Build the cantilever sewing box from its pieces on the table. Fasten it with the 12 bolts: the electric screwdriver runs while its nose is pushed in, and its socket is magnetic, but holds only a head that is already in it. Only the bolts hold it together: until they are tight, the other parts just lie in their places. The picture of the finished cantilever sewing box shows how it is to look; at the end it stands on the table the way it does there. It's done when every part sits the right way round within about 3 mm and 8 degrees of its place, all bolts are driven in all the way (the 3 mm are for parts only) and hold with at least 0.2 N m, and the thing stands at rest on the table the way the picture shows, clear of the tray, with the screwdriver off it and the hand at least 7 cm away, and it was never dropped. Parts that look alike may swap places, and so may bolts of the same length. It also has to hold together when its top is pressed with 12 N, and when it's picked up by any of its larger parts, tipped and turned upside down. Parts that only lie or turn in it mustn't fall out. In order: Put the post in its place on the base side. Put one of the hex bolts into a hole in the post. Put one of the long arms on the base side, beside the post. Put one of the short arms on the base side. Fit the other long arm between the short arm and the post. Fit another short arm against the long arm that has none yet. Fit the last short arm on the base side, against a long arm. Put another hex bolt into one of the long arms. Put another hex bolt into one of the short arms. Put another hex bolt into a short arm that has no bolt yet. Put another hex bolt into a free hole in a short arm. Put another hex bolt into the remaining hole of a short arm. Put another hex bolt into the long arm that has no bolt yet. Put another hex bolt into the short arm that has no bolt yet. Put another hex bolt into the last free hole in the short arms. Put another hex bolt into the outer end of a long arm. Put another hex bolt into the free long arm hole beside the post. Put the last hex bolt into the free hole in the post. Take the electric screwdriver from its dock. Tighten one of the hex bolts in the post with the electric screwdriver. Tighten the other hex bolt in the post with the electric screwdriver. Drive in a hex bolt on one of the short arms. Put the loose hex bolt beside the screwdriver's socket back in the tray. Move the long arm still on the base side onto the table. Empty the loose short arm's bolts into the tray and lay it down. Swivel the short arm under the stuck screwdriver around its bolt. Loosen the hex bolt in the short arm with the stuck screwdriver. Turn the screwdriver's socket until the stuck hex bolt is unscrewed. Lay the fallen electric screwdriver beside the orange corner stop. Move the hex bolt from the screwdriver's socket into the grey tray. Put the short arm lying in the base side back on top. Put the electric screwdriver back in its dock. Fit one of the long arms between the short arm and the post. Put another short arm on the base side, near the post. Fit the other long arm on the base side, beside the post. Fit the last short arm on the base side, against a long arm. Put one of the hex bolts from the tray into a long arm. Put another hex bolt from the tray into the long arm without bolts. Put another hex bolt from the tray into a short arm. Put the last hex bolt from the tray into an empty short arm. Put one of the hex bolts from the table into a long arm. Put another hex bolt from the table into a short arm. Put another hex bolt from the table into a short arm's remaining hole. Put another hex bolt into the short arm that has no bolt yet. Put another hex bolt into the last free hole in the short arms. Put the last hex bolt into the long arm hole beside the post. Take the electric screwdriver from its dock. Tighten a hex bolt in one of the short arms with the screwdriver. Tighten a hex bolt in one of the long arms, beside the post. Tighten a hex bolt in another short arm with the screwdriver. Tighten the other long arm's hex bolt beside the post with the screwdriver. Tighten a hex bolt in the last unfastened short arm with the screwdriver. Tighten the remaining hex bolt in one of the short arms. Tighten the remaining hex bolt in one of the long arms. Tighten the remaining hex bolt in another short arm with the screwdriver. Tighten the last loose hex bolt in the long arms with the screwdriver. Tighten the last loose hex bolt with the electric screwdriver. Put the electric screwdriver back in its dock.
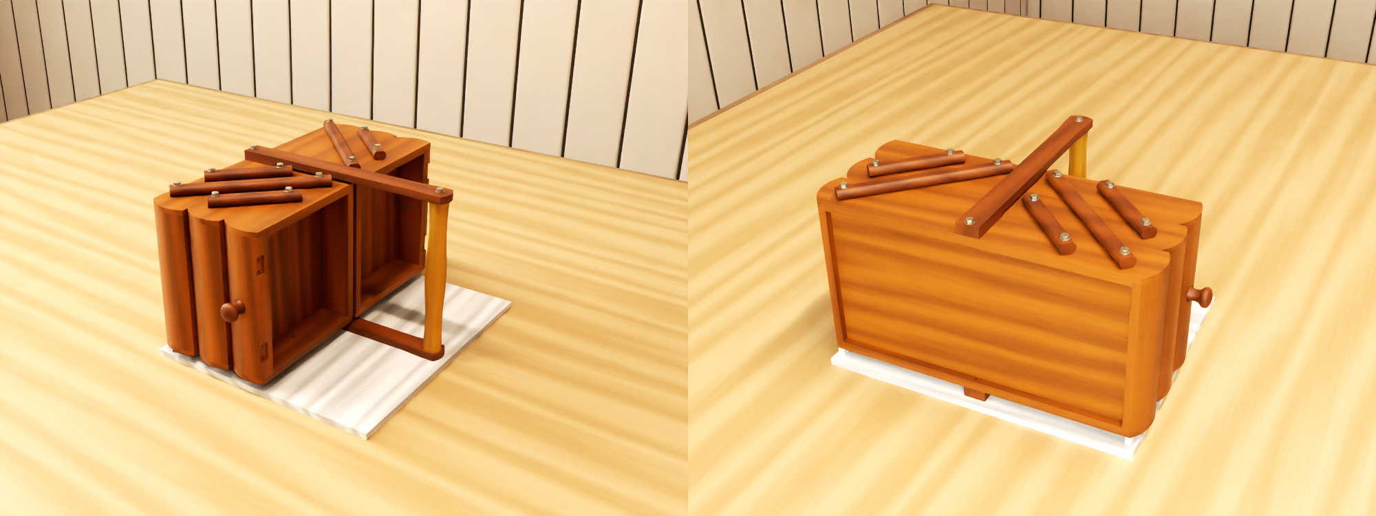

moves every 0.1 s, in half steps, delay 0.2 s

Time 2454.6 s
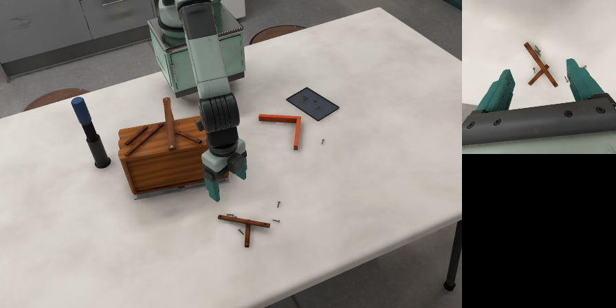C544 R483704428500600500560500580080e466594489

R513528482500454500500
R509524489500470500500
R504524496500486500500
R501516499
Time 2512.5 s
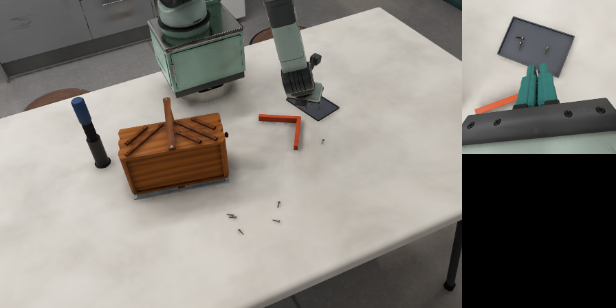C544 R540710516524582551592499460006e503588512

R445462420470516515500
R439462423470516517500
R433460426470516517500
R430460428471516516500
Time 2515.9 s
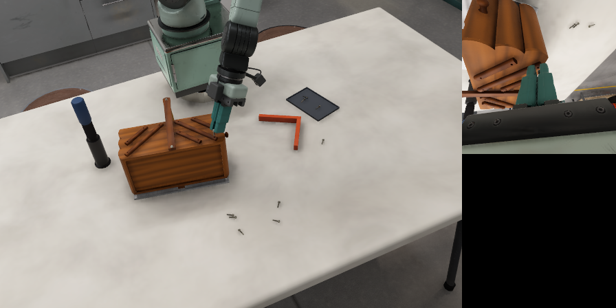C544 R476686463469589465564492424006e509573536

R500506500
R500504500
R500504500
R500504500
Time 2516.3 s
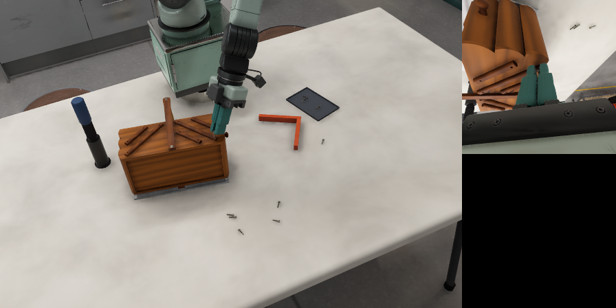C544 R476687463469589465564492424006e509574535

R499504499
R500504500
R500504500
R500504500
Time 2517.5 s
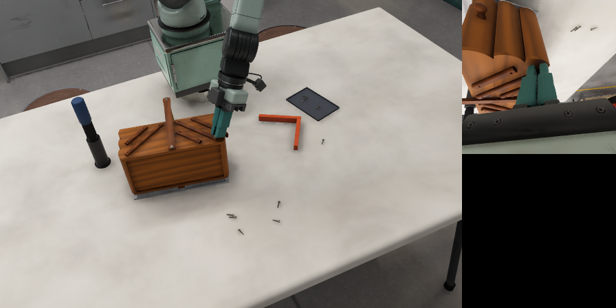C544 R476689462469588465564492424006e510575534

hold
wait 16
R500500500500500500515
R500500500500500500507
hold
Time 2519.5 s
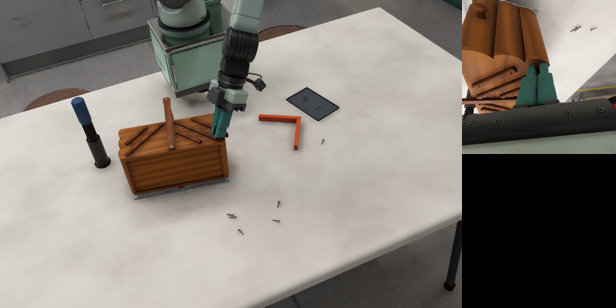C544 R476689462469589465564492424006e510575533

hold
R500498500
R500486500
R504470502501498499500
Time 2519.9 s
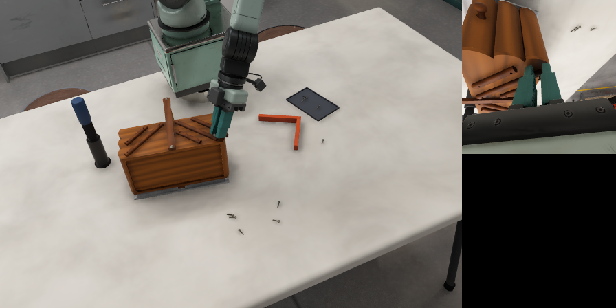C544 R476689462469589465564492424013e510575533

R524462511507480493500
R546464520515458489500
R561480525520446487500
R570500528525442485515
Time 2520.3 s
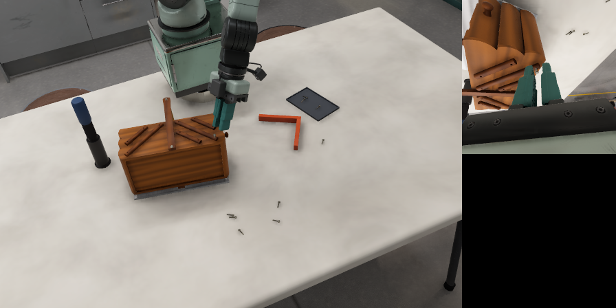C544 R482682465479592466575493435013e501566537

R573514531526440487500
R572522534526440490500
R571528538529440492500
R571530543528440495500
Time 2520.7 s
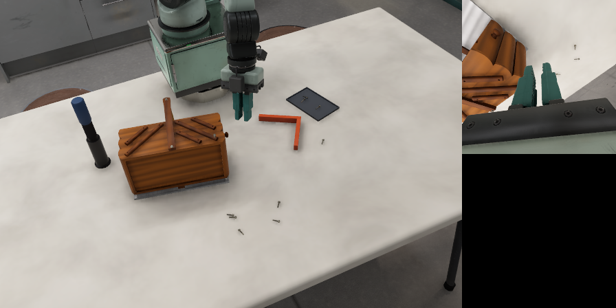C544 R497684472500598480596494473028e486560530

R568532549530440500500
R563534550531438504500
R561532550530438505500
R560530553527440508500
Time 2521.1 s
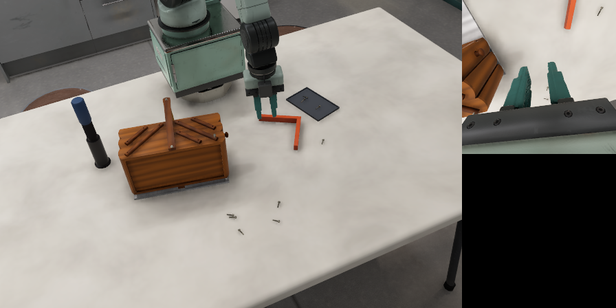C544 R512691482504600504598496518028e487566522

R556530557525440512500
R552530558524440516500
R549530558523438519500
R548528557519438520500
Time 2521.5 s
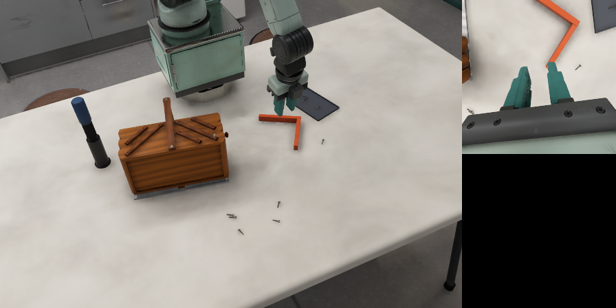C544 R524697495488597521580496559028e497575518

R541526555515440522500
R538528558515440525500
R538528558512440527500
R534524553506440527500
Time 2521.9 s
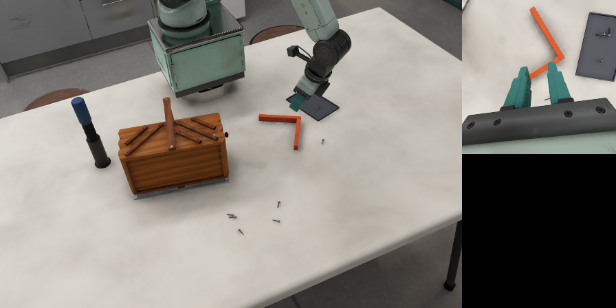C544 R533704508461589522545497589028e513588522

R532526555503438527500
R531526551501440527500
R529526549499438528500
R528524548496438528500
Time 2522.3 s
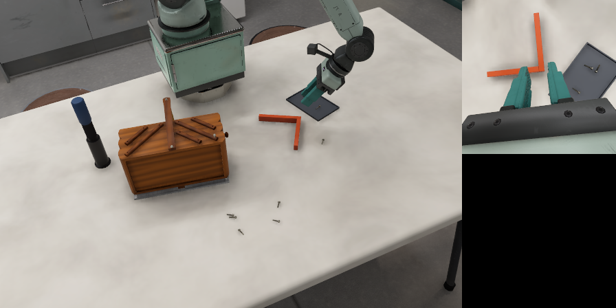C544 R540709519438578501501499600028e528600535

R531524542492440527500
R537524539489442524500
R534524531491452520500
R529526522491464514500
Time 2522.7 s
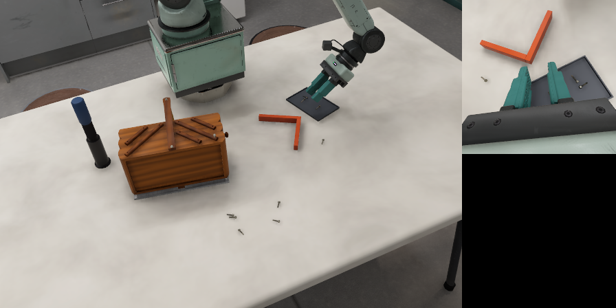C544 R547714529431564466456500590028e538613553

R518528513494478508500
R506524503497492503500
R500516500
R500506500
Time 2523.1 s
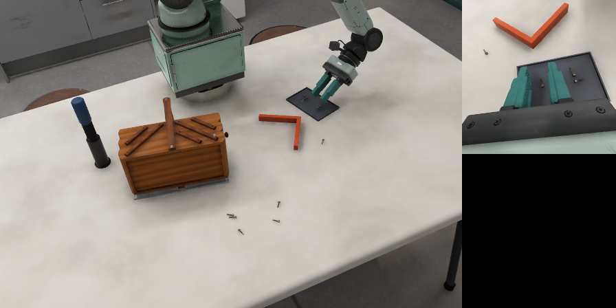C544 R551720532433557452441500581028e541622561

hold
hold
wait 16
R500506500500500500485
R501514499
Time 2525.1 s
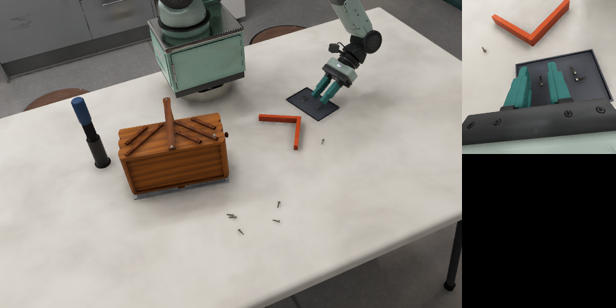C544 R551721532434557451441500581028e541622561

R501518499500502500500
R501518499
R500514500
R500512500
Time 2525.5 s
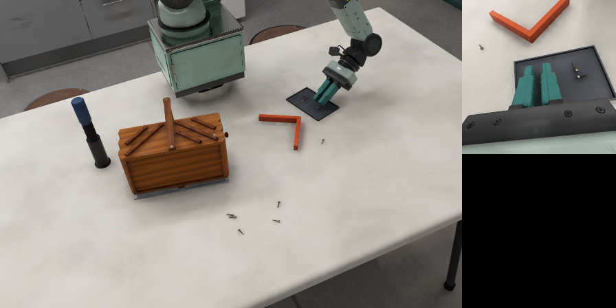C544 R551724532433557452442500581013e541626561

R501510501
R500508500
R500506500
hold
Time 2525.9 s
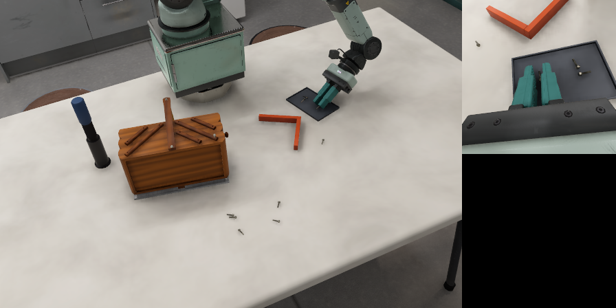C544 R551726532433557452442500581013e541628561

hold
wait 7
R500502500501500499487
hold
hold
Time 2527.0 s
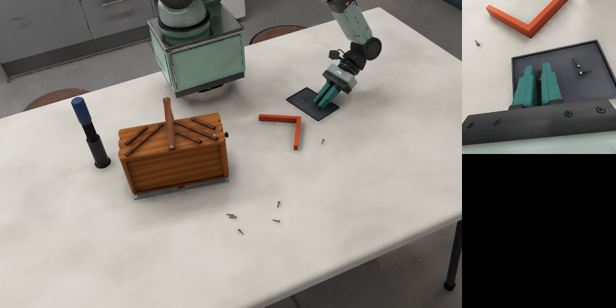C544 R552726532433557452442500581013e541628561

hold
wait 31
R499498501
R497482500
R492466494503504497500
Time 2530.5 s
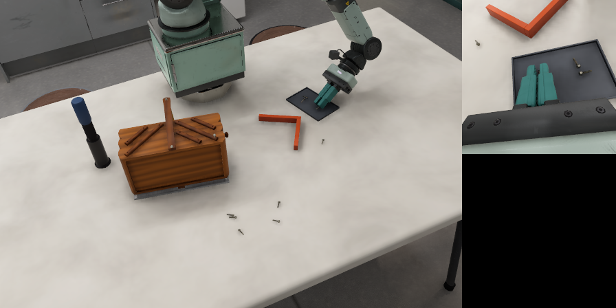C544 R552726532433557452442500581006e541627561

R474456478507512490500
R457452460512520481500
R455450446514526476500
R458450438514528474500
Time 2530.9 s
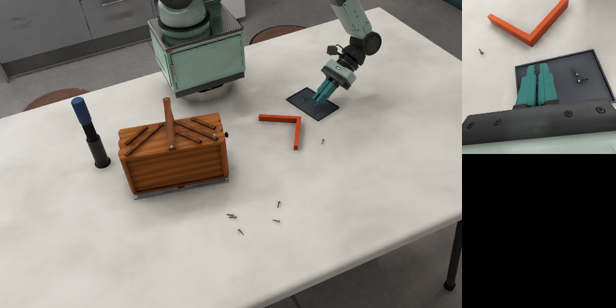C544 R547719528434563458446500584006e538612554

R460452436514528474500
R456452432511528473500
R451456436509524475500
R447456440508522476500e431430455
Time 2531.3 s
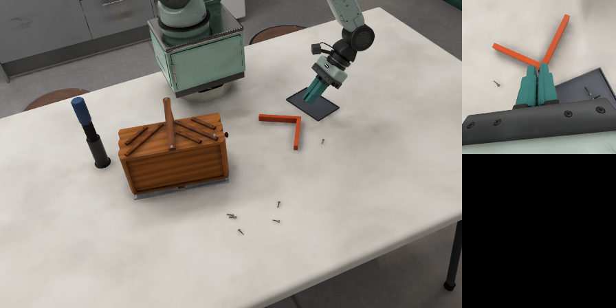C544 R538708515442579479465500594006e525593537

R443458441506522478500
R438460443505522479500
R435460445504522477500
R430460448504520477500
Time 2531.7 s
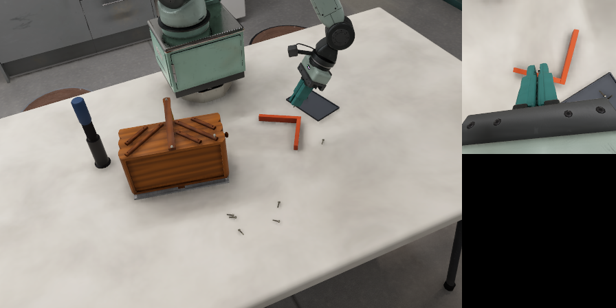C544 R526699501455589493482499598006e509578528

R425462449502520479500
R428466452502520479500
R424464454501520480500
R421464459499518479500
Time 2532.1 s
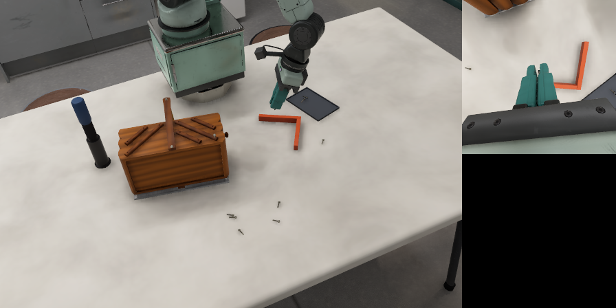C544 R511690489470595501497499600006e490568522

R422464466499518479500
R419466469498518480500
R412468470498520480500
R412474476496520479500
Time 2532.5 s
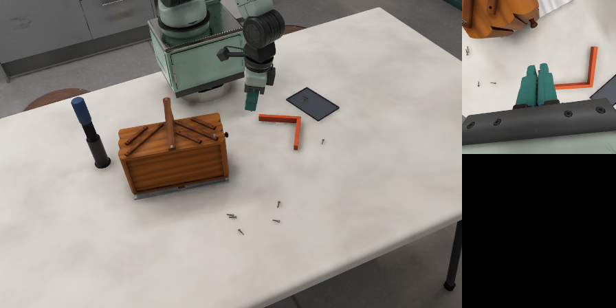C544 R493682480487599503512498599006e471560522

R406480481495520477500
R407486486495520477500
R406494490494522479500
R407500497492522477500
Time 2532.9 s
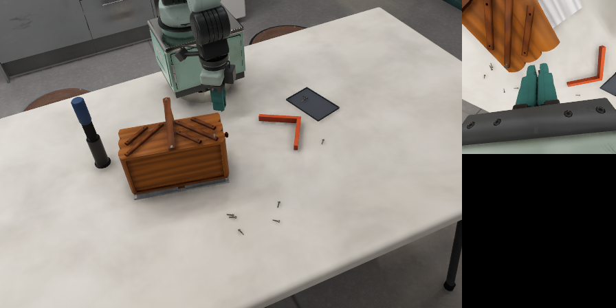C544 R474677475504600501526498596006e453555524

R404502502490524474500
R406502505488524476500
R411506510488524476500
R416512513488524476500
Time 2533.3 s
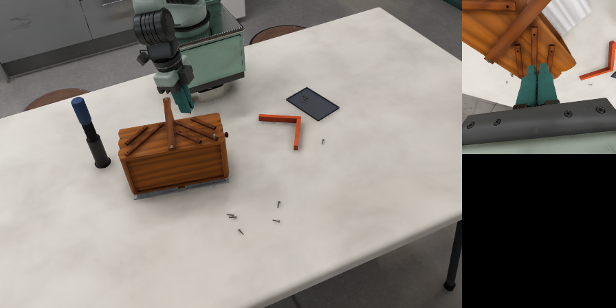C544 R453677475522597493542497591006e434554529

R436518513488518481500
R456522511491514487500
R479522506
R494520503
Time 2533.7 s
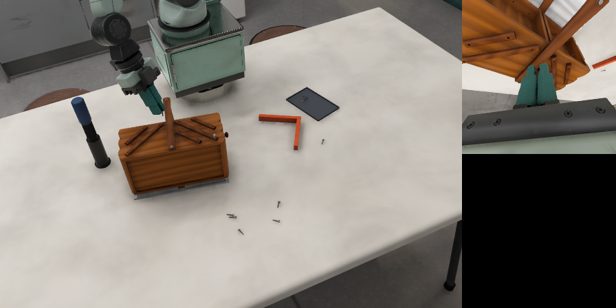C544 R437680477535592480556497583006e415558533

R499512501
hold
hold
hold
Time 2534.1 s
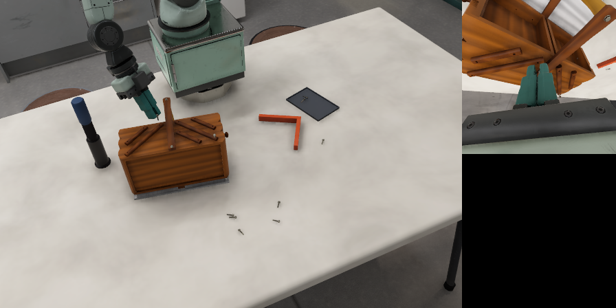C544 R435683478536591478557497582006e413560532

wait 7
R500502500
R500506500500500497500
R500510500
R500512500499500499500
R500512500499500499500
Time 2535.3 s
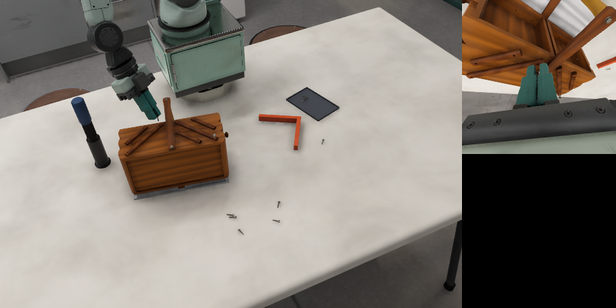C544 R435684477537590478557496582006e411561532

R500510500500500497500
R500508500
R500506500499500499500
R500504500
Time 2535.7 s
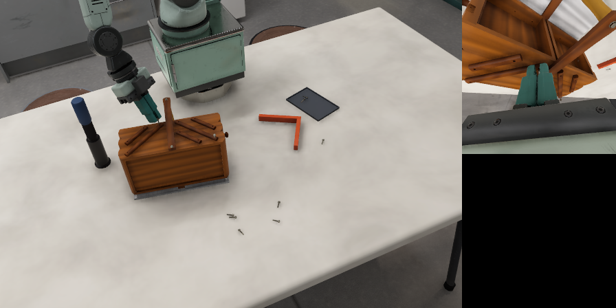C544 R435687477538590478557496582006e408563531

R500504500
R500504500
R500504500
R500504500
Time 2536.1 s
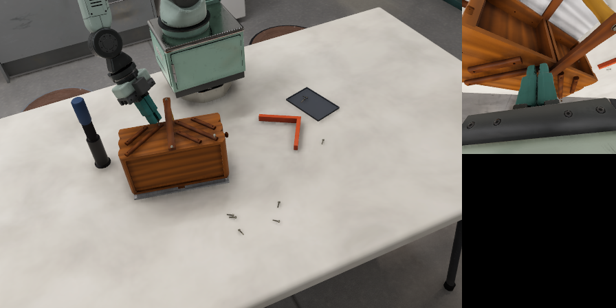C544 R435688477538589477557496582006e407564531

R500504500
R500504500
R500506500
R501506501
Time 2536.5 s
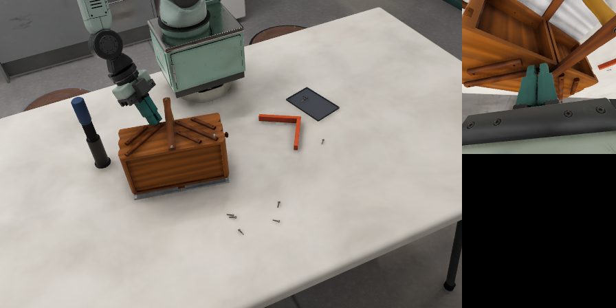C544 R435688477538589477557496582006e406565530

R501504501
R500504500
hold
R500500500
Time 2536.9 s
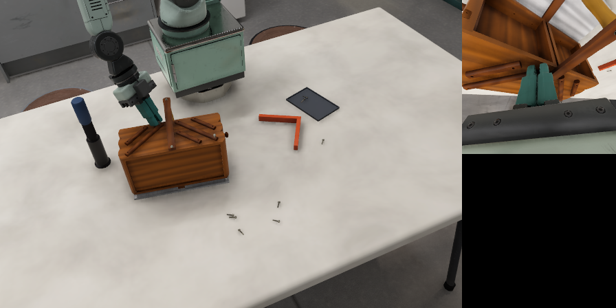C544 R435689478539589477557496582006e405566530

hold
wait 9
R500500497503500500500
R500502497507500499500
hold
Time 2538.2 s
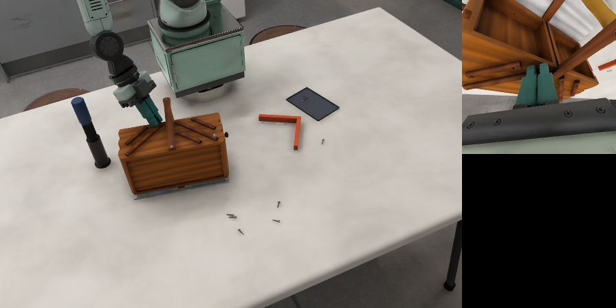C544 R435689477538590478557496582006e406565529

hold
hold
hold
hold
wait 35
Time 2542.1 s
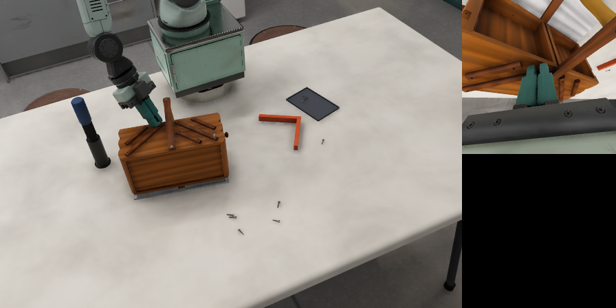C544 R435690477539590480557493582006e407565528

hold
hold
hold
R500500500500500500515
R500500500500500500507
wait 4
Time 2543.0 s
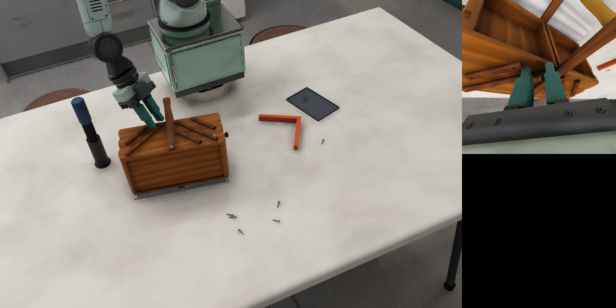C544 R435690477539590480557493582013e407565528

R500498500
R501484499
R504466499501498501500
R527456497507488510500
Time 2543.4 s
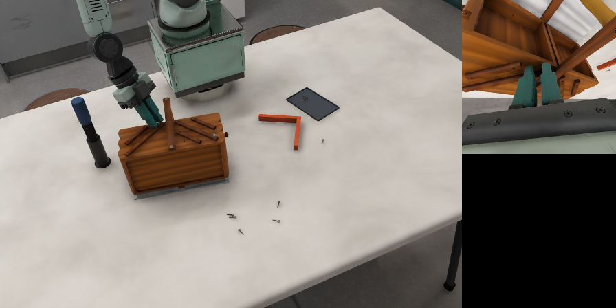C544 R435689477539590480557493582013e408564529

R557452493511478520515
R579466494513472526500
R591484497513468529500
R595496502512470530500
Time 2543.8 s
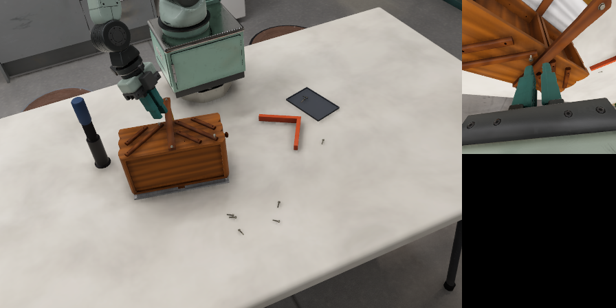C544 R444679476531594489548494588023e429556528

R597500508512470530500
R599504512508472529500
R598504517506472527500
R600508525505474526500
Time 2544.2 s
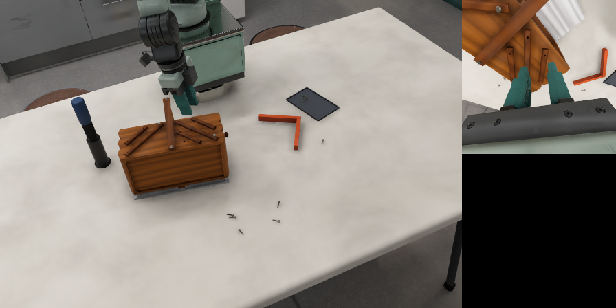C544 R462678477513599502530495595028e446555525

R595514529503476524500
R594522533501476524500
R589528537501476524500
R586532543499476523500
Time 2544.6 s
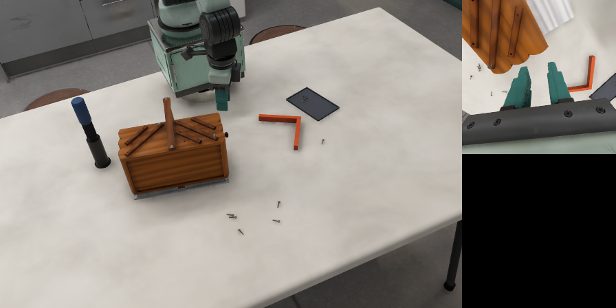C544 R486681483489599505509496599028e470558523

R581536545498478521500
R578536551498478521500
R576536555498478521500
R574536559496476523500
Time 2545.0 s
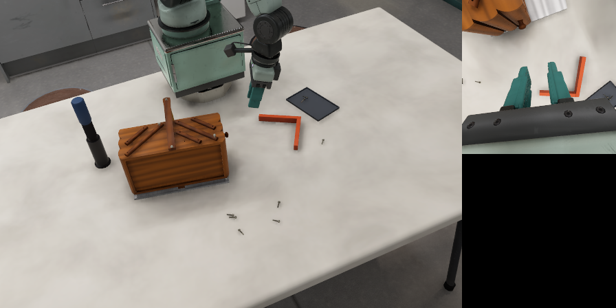C544 R504688493472596501493497600028e490566525

R567534560494476522500
R563536564494476522500
R557538567494476522500
R554538570491474522500
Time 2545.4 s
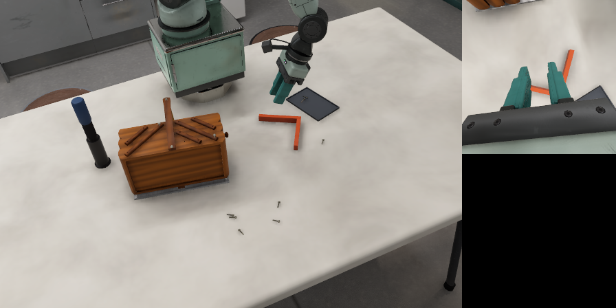C544 R520696507456589491475498597028e510576533

R551536572489472524500
R546538575486472524500
R541542576485470525500
R537542572484470526500
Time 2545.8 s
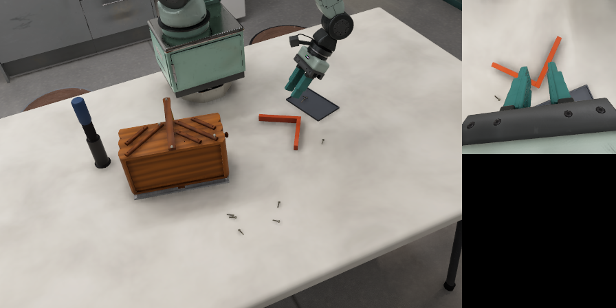C544 R531704522444579474456498590028e526589547

R533542568482470525500
R525542556485474519500
R518542540488478514500
R511534520493488507500
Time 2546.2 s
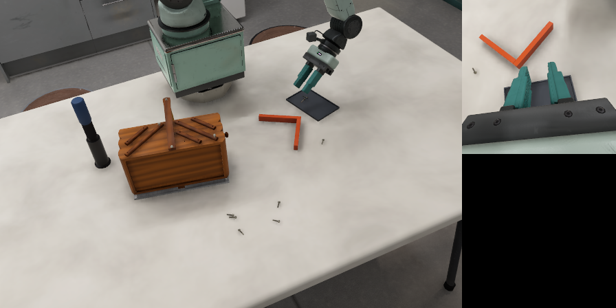C544 R539714538439563452437499578028e537607565

R503526506
R500516500
R500506500
hold
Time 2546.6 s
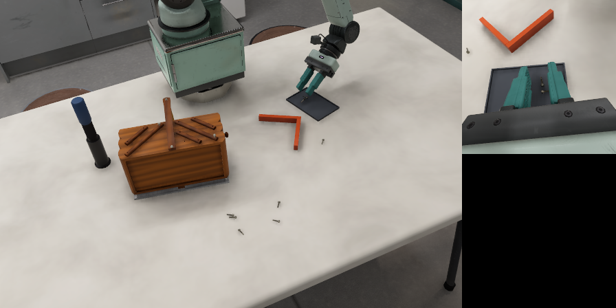C544 R540721542440557444432499573028e540614570

hold
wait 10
R500502500500500500485
R500508500
R501514501500498500500
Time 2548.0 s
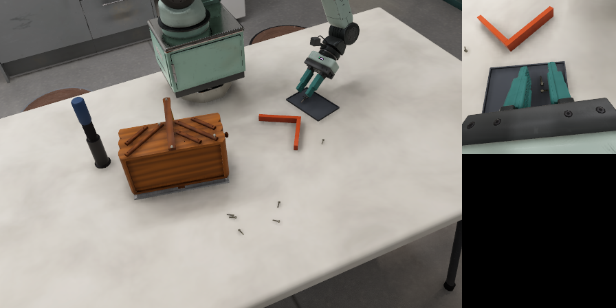C544 R540721542440558445432500573028e540614570

R501518501
R500518500
R500514500
R500510500
